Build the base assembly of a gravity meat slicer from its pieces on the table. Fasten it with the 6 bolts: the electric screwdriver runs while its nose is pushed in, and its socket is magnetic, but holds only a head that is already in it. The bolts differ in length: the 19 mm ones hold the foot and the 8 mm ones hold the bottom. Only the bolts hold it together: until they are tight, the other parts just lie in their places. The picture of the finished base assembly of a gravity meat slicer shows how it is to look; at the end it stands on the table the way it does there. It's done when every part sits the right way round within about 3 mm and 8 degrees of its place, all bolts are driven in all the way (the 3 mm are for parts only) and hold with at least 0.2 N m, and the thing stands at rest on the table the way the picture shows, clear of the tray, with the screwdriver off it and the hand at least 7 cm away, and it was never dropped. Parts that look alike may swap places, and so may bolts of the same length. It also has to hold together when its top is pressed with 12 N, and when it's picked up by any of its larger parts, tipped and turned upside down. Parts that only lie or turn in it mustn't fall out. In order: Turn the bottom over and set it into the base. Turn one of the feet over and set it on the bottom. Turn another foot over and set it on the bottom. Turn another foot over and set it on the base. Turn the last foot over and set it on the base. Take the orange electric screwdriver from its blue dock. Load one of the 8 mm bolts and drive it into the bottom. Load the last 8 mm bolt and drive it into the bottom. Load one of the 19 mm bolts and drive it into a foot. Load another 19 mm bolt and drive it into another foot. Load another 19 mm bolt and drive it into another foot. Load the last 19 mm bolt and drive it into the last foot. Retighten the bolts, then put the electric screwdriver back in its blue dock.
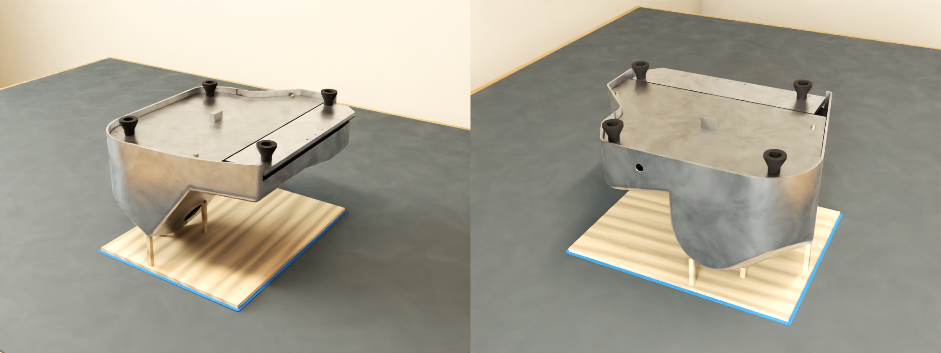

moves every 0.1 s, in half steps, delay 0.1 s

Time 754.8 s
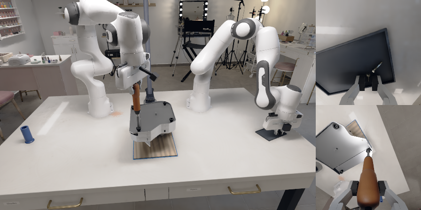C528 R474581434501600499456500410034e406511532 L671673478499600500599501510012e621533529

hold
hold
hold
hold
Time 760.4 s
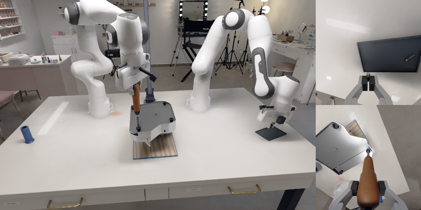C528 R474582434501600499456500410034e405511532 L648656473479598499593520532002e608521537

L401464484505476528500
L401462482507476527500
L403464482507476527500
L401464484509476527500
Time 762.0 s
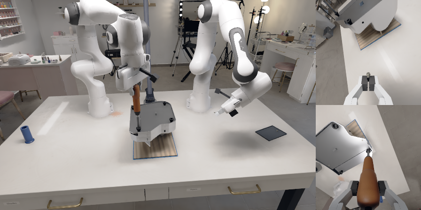C528 R474583434501600499456500410034e406511531 L564625458418557494522541589002e579511542

L401462480520486530500
R500508500 L405458481522488530500
L405458483521490528500
L405458483521490528500
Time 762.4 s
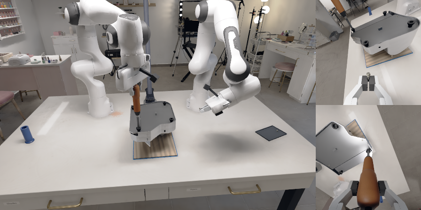C528 R474583434501600499456500410034e406511531 L546617454410543494508531595002e577511542

L404458486524490529500
L403460484524492529500
L405464483521492528500
L414468486521494526500
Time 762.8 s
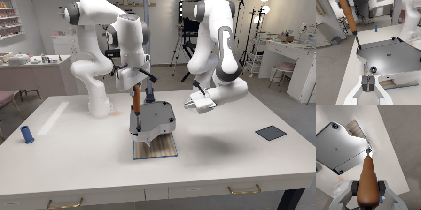C528 R474583434501600499456500410034e406511531 L523608450403523493496512599002e575512539

L426470489519496522500e508506483
R498508500 L444476491512498517500
L465484492507498511500
L483494496
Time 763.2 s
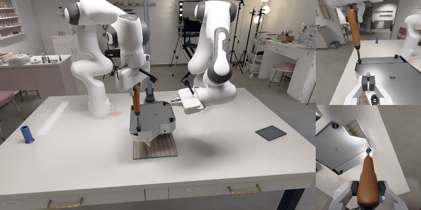C528 R474583434501600499456500410034e406511532 L511603448401511493493501600002e576513536

R500508500
hold
hold
hold
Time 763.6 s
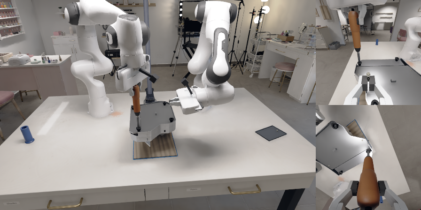C528 R474583434501600499456500410034e406511532 L510603448401511493493501600002e576513536

hold
hold
hold
R500508500
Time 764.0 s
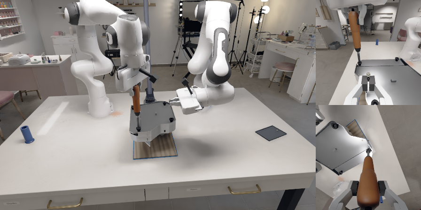C528 R474583434501600499456500410034e406511531 L510603448401511493493501600002e576513536

hold
hold
R500508502
hold
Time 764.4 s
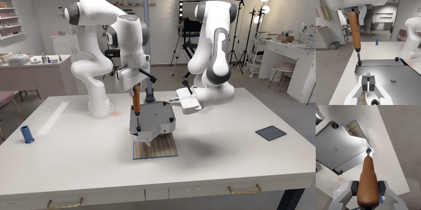C528 R474583434501600499456500410034e406511531 L510603448401511493493501600002e576513536

R500508500
hold
hold
hold
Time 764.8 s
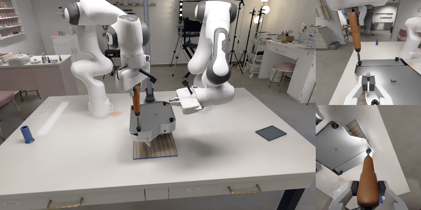C528 R474584434501600499456500410034e406511531 L510603448401511493493501600002e576513536

hold
R500508500
R500508500
hold
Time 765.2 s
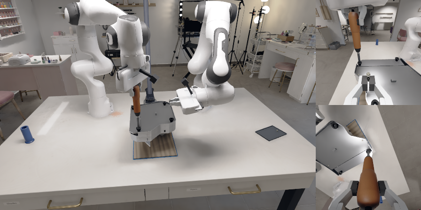C528 R474584434501600499457500410034e406511531 L510603448401511493493501600002e576513536

hold
hold
hold
hold
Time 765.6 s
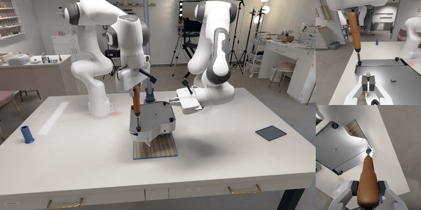C528 R474584434501600499457500410034e406511531 L510603448401511493493501600002e576513536

hold
hold
hold
hold
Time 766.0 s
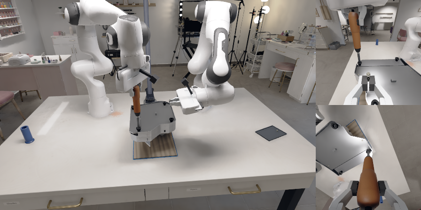C528 R474584434501600499457500410034e406511531 L510603448401511493493501600002e576513536

hold
hold
hold
hold
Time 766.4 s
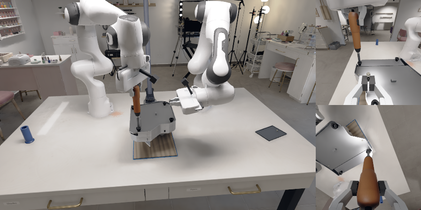C528 R474584434501600499456500410034e406511531 L510603448401511493493501600002e576513536

hold
hold
hold
hold
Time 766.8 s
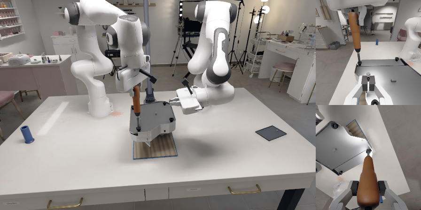C528 R474584434501600499456500410034e406511531 L510603448401511493493501600002e576513536

hold
hold
hold
hold
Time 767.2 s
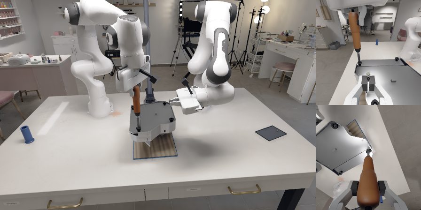C528 R474584434501600499456500410034e406511531 L510603448401511493493501600002e576513536

hold
hold
hold
hold
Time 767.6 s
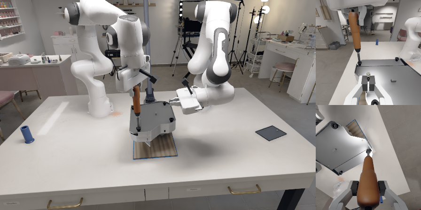C528 R474584434501600499456500410034e406511531 L510603448401511493493501600002e576513536

hold
hold
hold
hold
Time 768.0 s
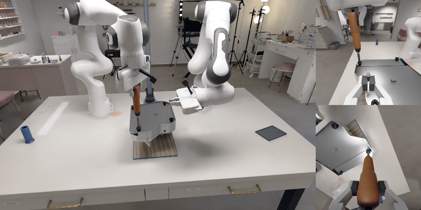C528 R474584434501600499456500410034e406511531 L510603448401511493493501600002e576513536

hold
hold
hold
hold
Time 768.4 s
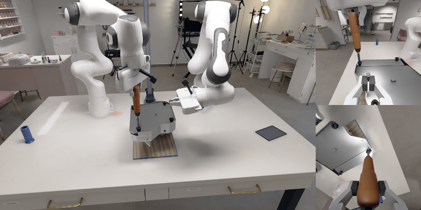C528 R474584434501600499456500410034e406511531 L510603448401511493493501600002e576513536

hold
hold
hold
hold
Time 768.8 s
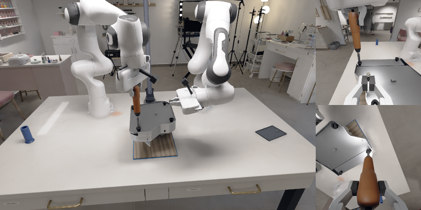C528 R474584434501600499456500410034e406511531 L510603448401511493493501600002e576513536

hold
hold
hold
hold
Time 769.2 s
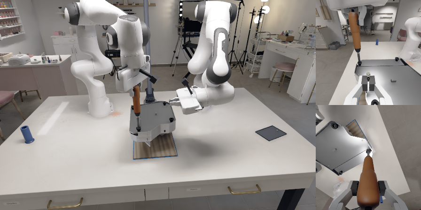C528 R474584434501600499456500410034e406511531 L510603448401511493493501600002e576513536

hold
hold
hold
hold
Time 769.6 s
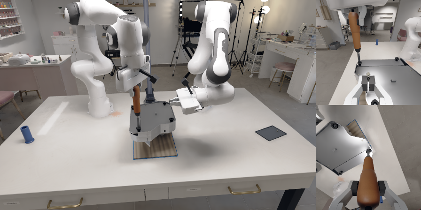C528 R474584434501600499456500410034e406511531 L510603448401511493493501600002e576513536

hold
hold
hold
hold
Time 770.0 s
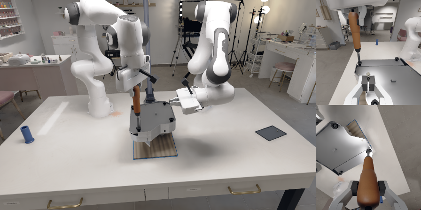C528 R474584434501600499456500410034e406511531 L510603448401511493493501600002e576513536

hold
hold
hold
hold
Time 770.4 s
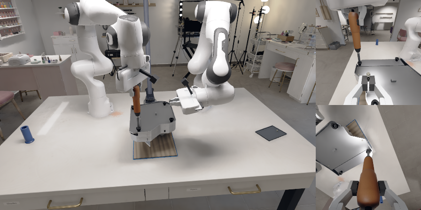C528 R474584434501600499456500410034e406511531 L510603448401511493493501600002e576513536

hold
hold
hold
hold
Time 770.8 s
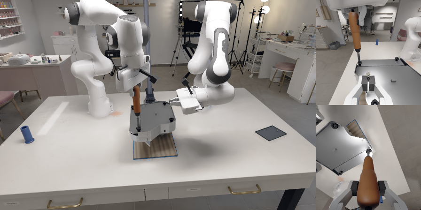C528 R474584434501600499456500410034e406511531 L510603448401511493493501600002e576513536

hold
hold
hold
hold
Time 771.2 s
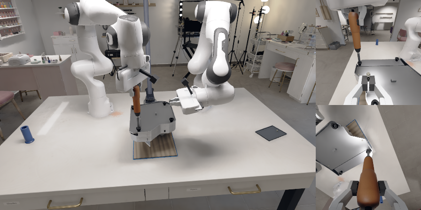C528 R474584434501600499456500410034e406511531 L510603448401511493493501600002e576513536

hold
hold
hold
hold
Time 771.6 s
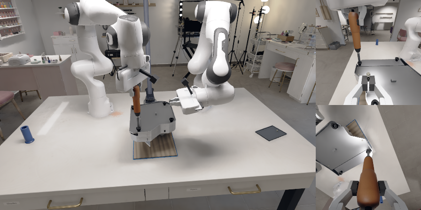C528 R474584434501600499456500410034e406511531 L510603448401511493493501600002e576513536

hold
hold
hold
R500498500
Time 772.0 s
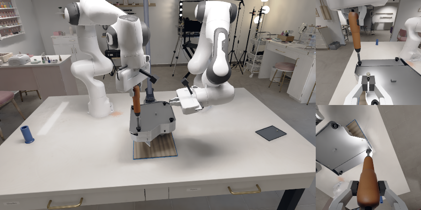C528 R474584434501600499456500410034e406511531 L510603448401511493493501600002e576513536

R500484500
R500472500
R500460500
R502458500500498500500
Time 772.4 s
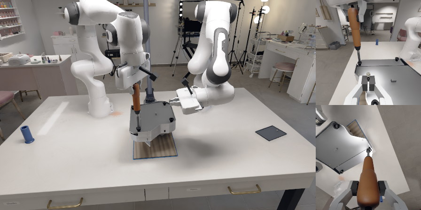C528 R474579434501600500456500410034e405511532 L510603448401511493493501600002e576513536

R502462500500494500500
R506460503500488500500
R511458507500482500500
R515462510498474500500
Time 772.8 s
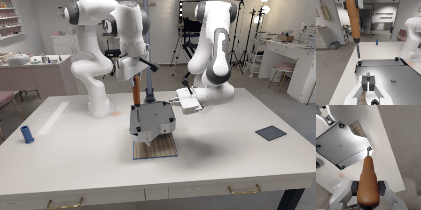C528 R475571435501600500464500407034e405511533 L510603448401511493493501600002e576513536

R518464512498468500500
R520468514500464500500
R522470511500462500500
R524474513500462500500
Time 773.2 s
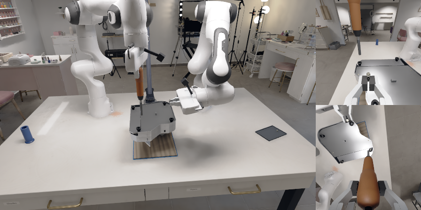C528 R479564438501600499491499400034e406511533 L510603448401511493493501600002e576513536

R524472513500464500500
R522472515500464500500 L490500499
R522472515500464500500 L480500498
R522472515500464500500 L464500498
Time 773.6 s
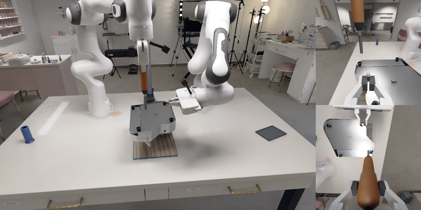C528 R484558441501600499519499402034e407511533 L508603448401511493493501600002e576513535

R522474513500462500500 L449500496
R522472513500462500500 L441500497
R524470515500464500500 L445500497
R522470515500464500500 L457498497
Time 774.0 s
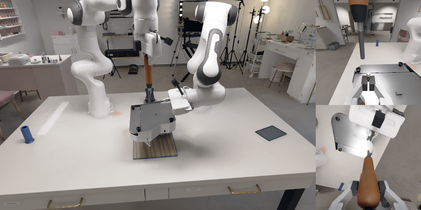C528 R489552444501600500546499411034e409512532 L497603447401511493493501600002e576514532

R522472513500464500500 L470498500
R520476512500468500500 L486498500
R515480508500476500500
R508488503500488500500 L500500500
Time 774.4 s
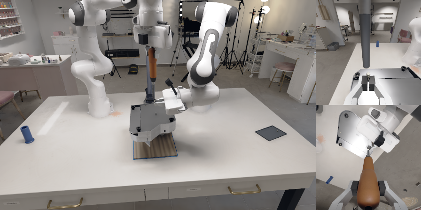C528 R493548447501600500566499425034e410512531 L493603447401511493493501600002e576515531

R502494502500496500500 L500500500
hold
hold
hold
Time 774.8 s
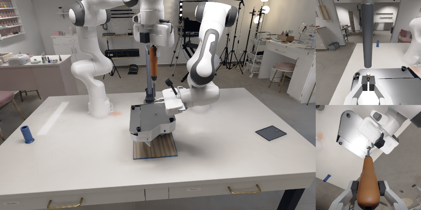C528 R494547447501600500567499426034e410512531 L493603447401511493493501600002e575515531

hold
hold
L500500500500500500497
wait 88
R500500500
R500508500
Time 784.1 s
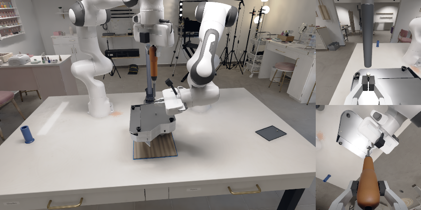C528 R494547447501600500567499426034e410512531 L493603447401511493493501600001e575515531

R498516502
R498516502
R498514500
R500510500
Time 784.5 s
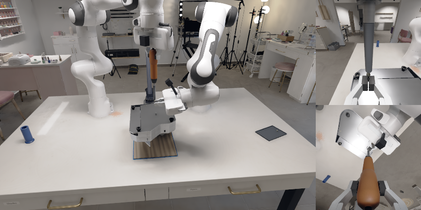C528 R493551447501600500567499426034e410512532 L493603447401511493493501600001e575515531

R500506500
R502502500
hold
R500502500
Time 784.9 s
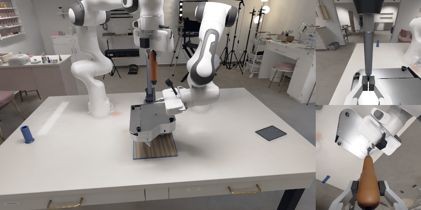C528 R493552447501600500567499426034e410512532 L493603447401511493493501600001e575515531

hold
hold
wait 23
R500500500500508500500
R500500500500526500500
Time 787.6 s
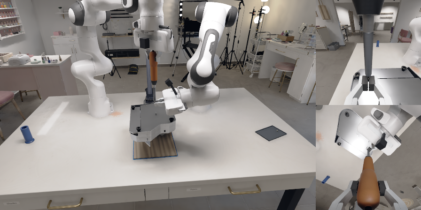C528 R493552447501600500567499425034e410512532 L493603447401511493493501600001e576515531

R500500500500544500500
R502500500500554500500
R502502500500556500500
R500502498500558500500
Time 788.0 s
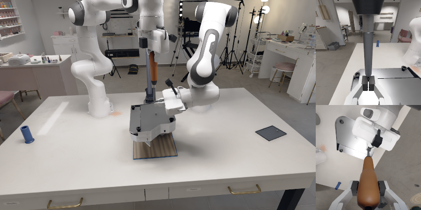C528 R494552447501600500537499407034e410512532 L493603447401511493493501600001e576515531

R500502498500558500500
R500500500500558500500
R500502500500558500500
R500502498500560498500
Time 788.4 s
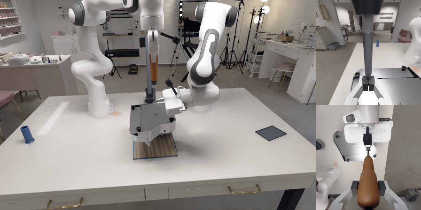C528 R493552447501600500493500400034e410512532 L493603447401511493493501600001e576515531

R500502498500558500500
R500502500500556500500
R500500500498544500500
hold
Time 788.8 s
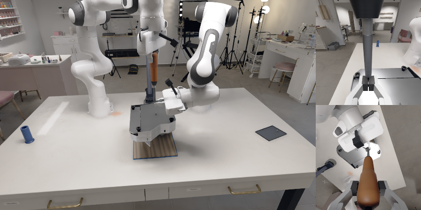C528 R493553447501600499452500412034e410512532 L493603447401511493493501600001e576515531

R500500500500504500500
hold
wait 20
L500500500500500500514
L500500500500500500512
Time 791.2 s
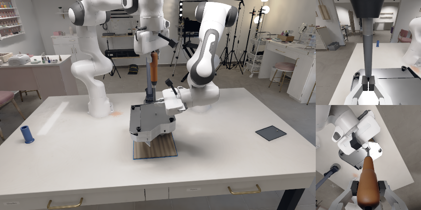C528 R493553447501600499448500415034e410512532 L493603447401511493493501600001e576515531

hold
hold
hold
hold
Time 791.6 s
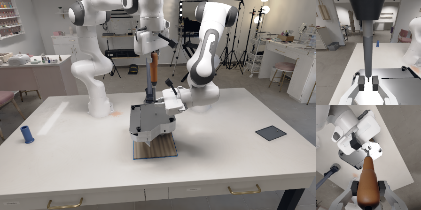C528 R493553447501600499448500415034e410512532 L493603447401511493493501600013e576515531

hold
hold
hold
hold
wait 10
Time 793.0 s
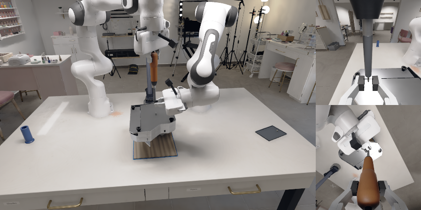C528 R493553447501600499448500415034e410512532 L493603447401511493493501600013e576515531

hold
hold
hold
hold
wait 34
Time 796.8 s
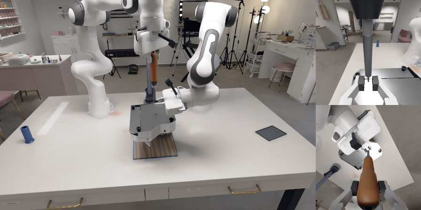C528 R493553447501600499448500415034e410512532 L493603447401511493493501600013e576515531

hold
hold
hold
hold
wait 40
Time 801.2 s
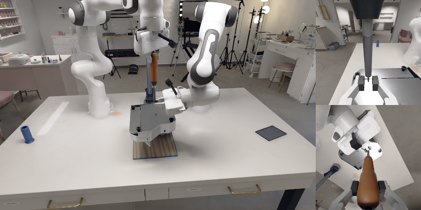C528 R493553447501600499448500415034e410512532 L493603447401511493493501600013e576515531

hold
hold
hold
hold
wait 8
